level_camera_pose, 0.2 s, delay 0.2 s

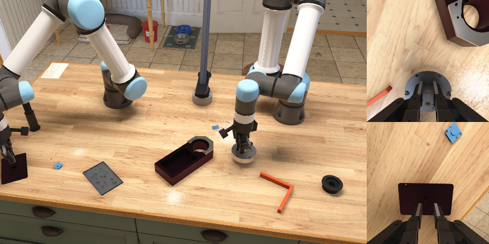R -683 950 953, 1 100 0, 39 0 -92, 22. L 219 951 994, 1 100 0, -35 0 94, 17. Camera 1025, -1 64 77, 100 1 0
R329738488501600500539500408022 L555738499501600500465500594017

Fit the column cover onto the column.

R328738488500600500538500408022 L553743498500600500465500594000
